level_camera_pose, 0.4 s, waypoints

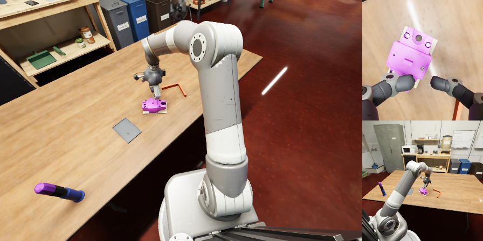R -161 629 623, -13 99 -6, -40 0 92, 24, tips 0 -25 157, 30 124 157, 0 23 160, -30 125 157. Base. Camera 720, 0 82 57, 100 0 0
R460657406487599494460500592024t500500500i500500500m500500500r500500500 B500500500

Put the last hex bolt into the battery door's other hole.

R453657395490599500499500600024r500499501
